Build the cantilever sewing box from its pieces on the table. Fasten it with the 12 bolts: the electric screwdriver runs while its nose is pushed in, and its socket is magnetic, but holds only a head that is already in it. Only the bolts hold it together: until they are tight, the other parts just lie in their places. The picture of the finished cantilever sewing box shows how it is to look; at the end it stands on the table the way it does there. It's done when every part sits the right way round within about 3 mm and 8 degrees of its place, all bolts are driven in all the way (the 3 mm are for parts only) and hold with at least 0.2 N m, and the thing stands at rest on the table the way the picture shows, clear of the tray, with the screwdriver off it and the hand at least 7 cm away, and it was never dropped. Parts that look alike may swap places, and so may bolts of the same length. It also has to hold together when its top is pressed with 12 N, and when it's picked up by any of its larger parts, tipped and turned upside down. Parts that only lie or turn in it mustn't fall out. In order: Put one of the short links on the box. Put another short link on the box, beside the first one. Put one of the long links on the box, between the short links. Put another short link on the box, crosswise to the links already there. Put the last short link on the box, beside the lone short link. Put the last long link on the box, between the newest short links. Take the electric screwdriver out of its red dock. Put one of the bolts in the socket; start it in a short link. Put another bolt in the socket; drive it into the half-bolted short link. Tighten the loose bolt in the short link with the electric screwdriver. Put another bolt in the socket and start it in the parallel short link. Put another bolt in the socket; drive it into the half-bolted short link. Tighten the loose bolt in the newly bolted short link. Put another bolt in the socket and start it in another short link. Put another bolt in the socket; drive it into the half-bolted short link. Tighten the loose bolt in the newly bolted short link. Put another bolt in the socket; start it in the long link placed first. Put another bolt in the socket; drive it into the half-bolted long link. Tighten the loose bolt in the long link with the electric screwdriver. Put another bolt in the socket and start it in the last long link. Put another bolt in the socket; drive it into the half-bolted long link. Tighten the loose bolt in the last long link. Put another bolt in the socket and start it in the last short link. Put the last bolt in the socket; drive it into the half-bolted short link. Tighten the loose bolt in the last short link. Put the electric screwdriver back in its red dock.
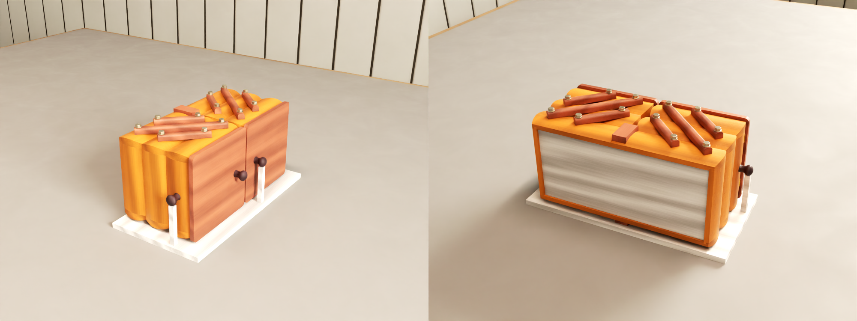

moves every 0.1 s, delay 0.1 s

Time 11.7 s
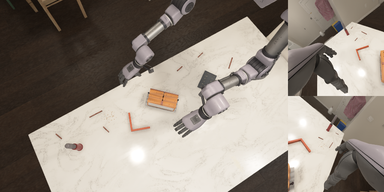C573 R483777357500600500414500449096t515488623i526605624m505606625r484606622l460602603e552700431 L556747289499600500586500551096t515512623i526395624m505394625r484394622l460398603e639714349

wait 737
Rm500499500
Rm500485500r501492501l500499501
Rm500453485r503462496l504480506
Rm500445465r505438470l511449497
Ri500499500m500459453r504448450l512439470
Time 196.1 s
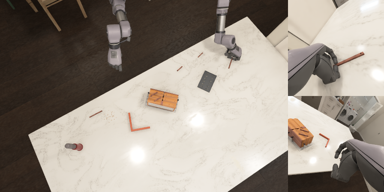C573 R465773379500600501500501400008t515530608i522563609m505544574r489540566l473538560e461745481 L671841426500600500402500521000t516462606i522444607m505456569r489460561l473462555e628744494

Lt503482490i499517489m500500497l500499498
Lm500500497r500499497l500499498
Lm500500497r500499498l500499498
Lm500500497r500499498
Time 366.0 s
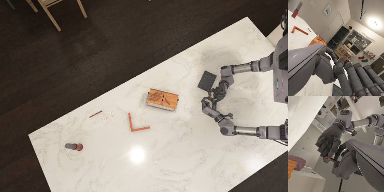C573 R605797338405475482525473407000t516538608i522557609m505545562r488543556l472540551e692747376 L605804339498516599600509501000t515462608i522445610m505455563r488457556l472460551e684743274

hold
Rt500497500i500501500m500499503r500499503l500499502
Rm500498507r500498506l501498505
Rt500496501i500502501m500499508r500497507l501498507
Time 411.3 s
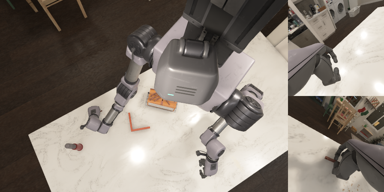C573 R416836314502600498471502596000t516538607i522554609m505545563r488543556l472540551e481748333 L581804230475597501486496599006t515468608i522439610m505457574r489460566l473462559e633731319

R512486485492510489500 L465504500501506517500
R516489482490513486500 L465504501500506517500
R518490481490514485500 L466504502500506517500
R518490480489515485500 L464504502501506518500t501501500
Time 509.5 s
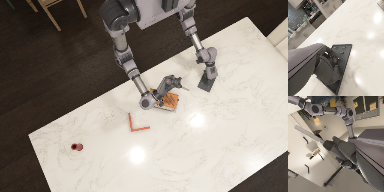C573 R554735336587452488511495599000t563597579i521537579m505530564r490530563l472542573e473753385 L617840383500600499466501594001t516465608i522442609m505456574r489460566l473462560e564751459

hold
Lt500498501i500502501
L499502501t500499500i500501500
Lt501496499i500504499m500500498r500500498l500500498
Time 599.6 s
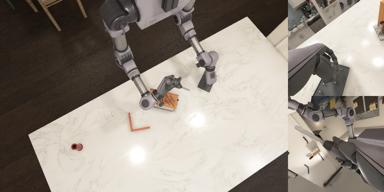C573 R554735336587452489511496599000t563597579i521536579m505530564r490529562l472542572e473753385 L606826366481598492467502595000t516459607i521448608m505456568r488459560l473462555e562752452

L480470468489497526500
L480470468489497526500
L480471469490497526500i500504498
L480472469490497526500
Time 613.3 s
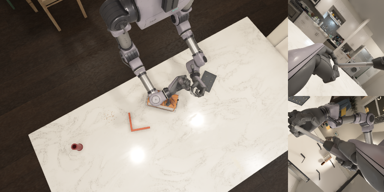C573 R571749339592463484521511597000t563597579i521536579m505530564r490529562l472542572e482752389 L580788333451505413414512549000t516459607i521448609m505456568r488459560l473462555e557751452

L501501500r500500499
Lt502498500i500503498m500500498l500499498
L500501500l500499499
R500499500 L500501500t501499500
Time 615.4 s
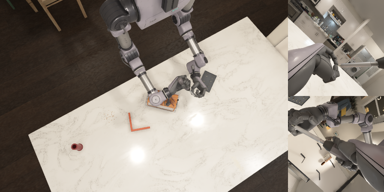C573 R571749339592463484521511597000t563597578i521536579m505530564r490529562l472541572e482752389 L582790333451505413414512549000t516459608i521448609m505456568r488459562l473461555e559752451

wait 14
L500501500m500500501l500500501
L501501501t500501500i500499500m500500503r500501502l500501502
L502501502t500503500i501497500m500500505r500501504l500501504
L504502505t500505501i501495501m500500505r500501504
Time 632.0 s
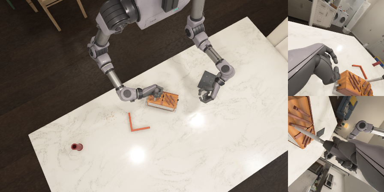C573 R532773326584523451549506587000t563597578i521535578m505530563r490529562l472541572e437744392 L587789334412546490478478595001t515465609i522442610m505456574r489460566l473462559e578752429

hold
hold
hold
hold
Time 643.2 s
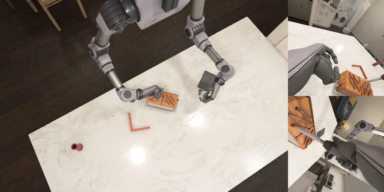C573 R532775326584523452549506587000t563597578i521535578m505530563r490529562l472541572e438745391 L587789334412546490478478595001t515465609i522442610m505456574r489460566l473462559e578752429

hold
hold
hold
hold
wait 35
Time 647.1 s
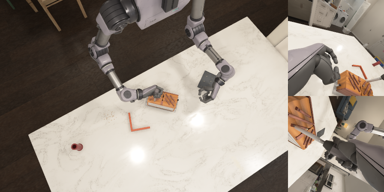C573 R532775326584523452549506587000t563597578i521535578m505530563r490529562l472541572e438745391 L587789334412546490478478595001t515465609i522442610m505456574r489460566l473462559e578752429

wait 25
R499502500
R499503500
R499504500
hold
hold
hold
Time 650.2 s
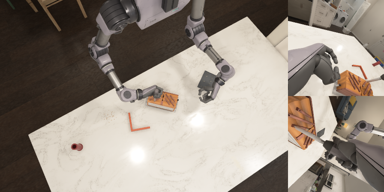C573 R532775326584523452549505587000t563597578i521535578m505530563r490529562l472541572e438745391 L587789334412546490478478595001t515465609i522442610m505456574r489460566l473462559e578752429

R499503500
hold
hold
R500503501
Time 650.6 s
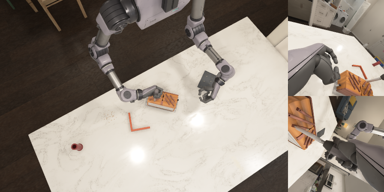C573 R532775326584523452549505587000t563597578i521535578m505530563r490529562l472541572e438745391 L587789334412546490478478595001t515465609i522442610m505456574r489460566l473462559e578752429

R500504501
R499504500
hold
hold
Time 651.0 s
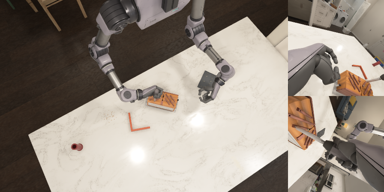C573 R532775326584524452549505587000t563597578i521535578m505530563r490529562l472541572e438745391 L587789334412546490478478595001t515465609i522442610m505456574r489460566l473462559e578752429

Rr500501496
hold
R499503500
hold
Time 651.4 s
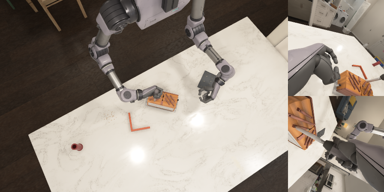C573 R532776326584524452549505587000t563597578i521535578m505530563r490529561l472541572e438745391 L587789334412546490478478595001t515465609i522442610m505456574r489460566l473462559e578752429

hold
R499503501
R499504501
hold
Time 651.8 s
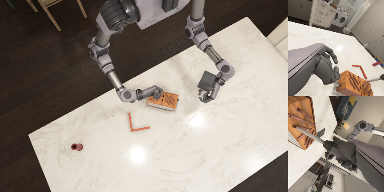C573 R531776326584524452549505587000t563597578i521535578m505530563r490529561l472541572e438745391 L587789334412546490478478595001t515465609i522442610m505456574r489460566l473462559e578752429

hold
hold
hold
R500504501
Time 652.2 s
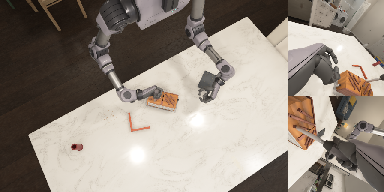C573 R531776326584523452549505587000t563597578i521535578m505530563r490529561l472541572e438745391 L587789334412546490478478595001t515465609i522442610m505456574r489460566l473462559e578752429

hold
hold
R499503500
R499504500
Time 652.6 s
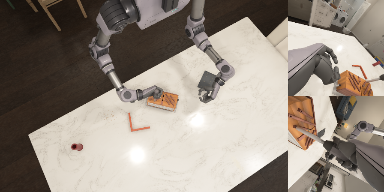C573 R532776326584524452549505587000t563597578i521535578m505530563r490529561l472541572e438745391 L587789334412546490478478595001t515465609i522442610m505456574r489460566l473462559e578752429

Rl500500498
hold
hold
R499503501
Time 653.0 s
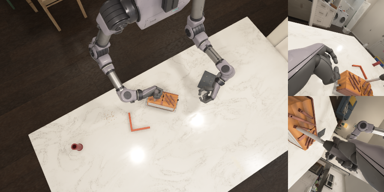C573 R532776326584524452549505587000t563597578i521535578m505530563r490529561l472541572e438745391 L587789334412546490478478595001t515465609i522442610m505456574r489460566l473462559e578752429

hold
hold
hold
hold
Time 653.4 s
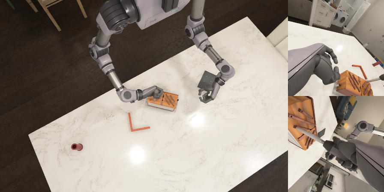C573 R532776326584524452549505587000t563597578i521535578m505530563r490529561l472541572e438745391 L587789334412546490478478595001t515465609i522442610m505456574r489460566l473462559e578752429

hold
hold
hold
hold
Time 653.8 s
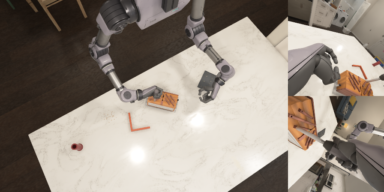C573 R532776326584524452549505587000t563597578i521535578m505530563r490529561l472541572e438745391 L587789334412546490478478595001t515465609i522442610m505456574r489460566l473462559e578752429

hold
hold
hold
hold
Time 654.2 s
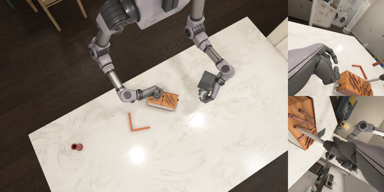C573 R532777326584523452549505587000t563597578i521535578m505530563r490529561l472541572e438745391 L587789334412546490478478595001t515465609i522442610m505456574r489460566l473462559e578752429

hold
Rl500499498
Ri500499495
Rm500501496
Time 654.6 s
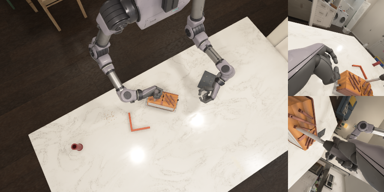C573 R531777326584524452548505587000t563597578i521535579m505530563r490529561l473541572e438745391 L587789334412546490478478595001t515465609i522442610m505456574r489460566l473462559e578752429

hold
hold
hold
hold
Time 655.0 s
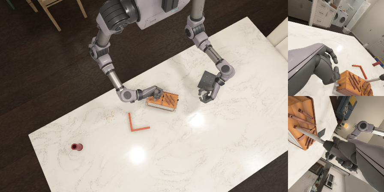C573 R531777326584524452549505587000t563597578i521535578m505529563r490529561l473541572e438745391 L587789334412546490478478595001t515465609i522442610m505456574r489460566l473462559e578752429

hold
hold
hold
hold
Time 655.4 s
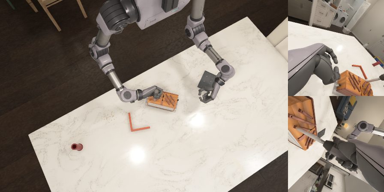C573 R531777326584524452549505587000t563597578i521535578m505529563r490529561l473541572e438745391 L587789334412546490478478595001t515465609i522442610m505456574r489460566l473462559e578752429

hold
hold
hold
hold
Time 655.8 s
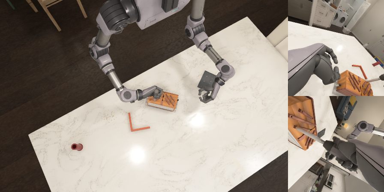C573 R531777326584524452549505587000t563597578i521535578m505529563r490529561l473541572e438745391 L587789334412546490478478595001t515465609i522442610m505456574r489460566l473462559e578752429

hold
hold
hold
hold
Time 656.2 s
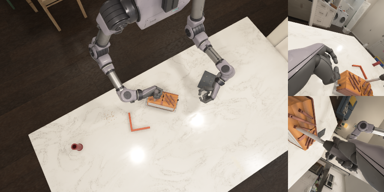C573 R531777326584524452549505587000t563597578i521535578m505529563r490529561l473541572e438745391 L587789334412546490478478595001t515465609i522442610m505456574r489460566l473462559e578752429

hold
hold
hold
hold
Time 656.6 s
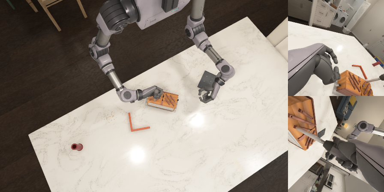C573 R531777326584524452549505587000t563597578i521535578m505529563r490529561l473541572e438745391 L587789334412546490478478595001t515465609i522442610m505456574r489460566l473462559e578752429

hold
hold
hold
hold
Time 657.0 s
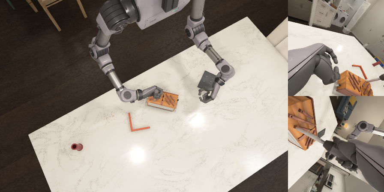C573 R531777326584524452549505587000t563597578i521535578m505529563r490529561l473541572e438745391 L587789334412546490478478595001t515465609i522442610m505456574r489460566l473462559e578752429

hold
hold
hold
hold
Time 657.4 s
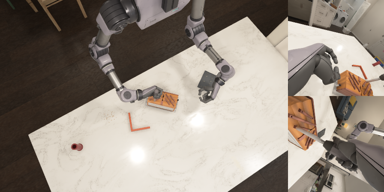C573 R531777326584524452549505587000t563597578i521535578m505529563r490529561l473541572e438745391 L587789334412546490478478595001t515465609i522442610m505456574r489460566l473462559e578752429

hold
hold
hold
hold
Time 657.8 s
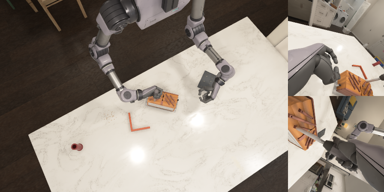C573 R531777326584524452549506587000t563597578i521535578m505529563r490529561l473541572e438745391 L587789334412546490478478595001t515465609i522442610m505456574r489460566l473462559e578752429

hold
hold
hold
hold
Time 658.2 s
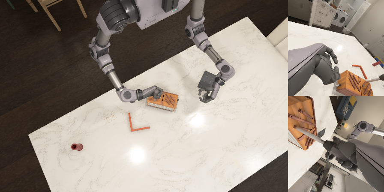C573 R531777326584524452549506587000t563597578i521535578m505529563r490529561l473541572e438745391 L587789334412546490478478595001t515465609i522442610m505456574r489460566l473462559e578752429

hold
hold
hold
hold
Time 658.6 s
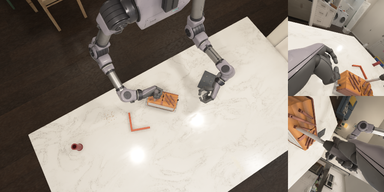C573 R531777326584524452549506587000t563597578i521535578m505529563r490529561l473541572e438745391 L587789334412546490478478595001t515465609i522442610m505456574r489460566l473462559e578752429

hold
hold
hold
hold
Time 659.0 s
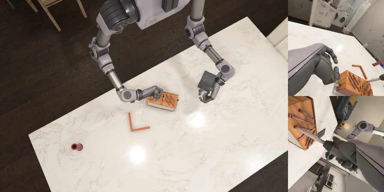C573 R531777326584524452549506587000t563597578i521535578m505529563r490529561l473541572e438745391 L587789334412546490478478595001t515465609i522442610m505456574r489460566l473462559e578752429

hold
hold
hold
hold
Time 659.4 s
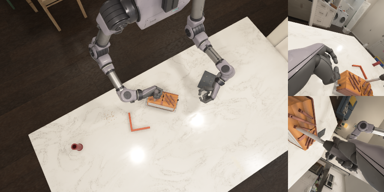C573 R531777326584524452549506587000t563597578i521535578m505529563r490529561l473541572e438745391 L587789334412546490478478595001t515465609i522442610m505456574r489460566l473462559e578752429

hold
hold
hold
hold
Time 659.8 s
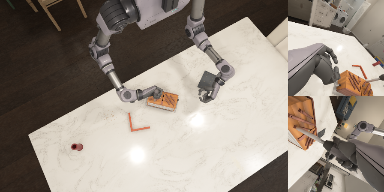C573 R531777326584524452549506587000t563597578i521535578m505529563r490529561l473541572e438745391 L587789334412546490478478595001t515465609i522442610m505456574r489460566l473462559e578752429

hold
hold
hold
hold
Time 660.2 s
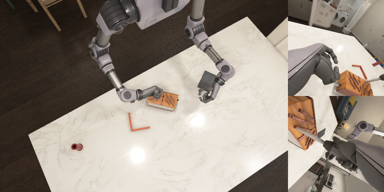C573 R531777326584524452549506587000t563597578i521535578m505529563r490529561l473541572e438745391 L587789334412546490478478595001t515465609i522442610m505456574r489460566l473462559e578752429

hold
hold
hold
hold
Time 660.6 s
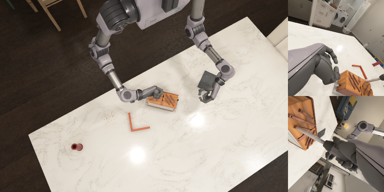C573 R531777326584524452549506587000t563597578i521535578m505529563r490529561l473541572e438745391 L587789334412546490478478595001t515465609i522442610m505456574r489460566l473462559e578752429

hold
hold
hold
hold
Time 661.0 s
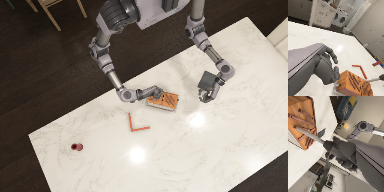C573 R531777326584524452549506587000t563597578i521535578m505529563r490529561l473541572e438745391 L587789334412546490478478595001t515465609i522442610m505456574r489460566l473462559e578752429

hold
hold
hold
hold
